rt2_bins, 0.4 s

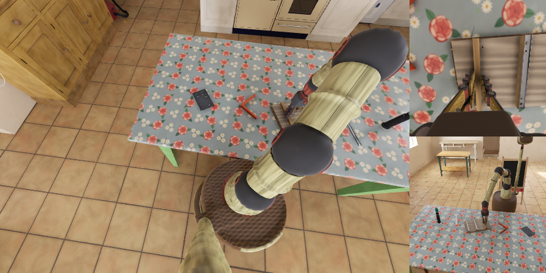R 354 -472 802, 1 -1 -100, -13 -99 1, 14. Base. Camera 31 167 1623, 38 -13 -91, -31 -95 0

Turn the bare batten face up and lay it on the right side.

0 128 129 135 128 128 128 255 128 128 128
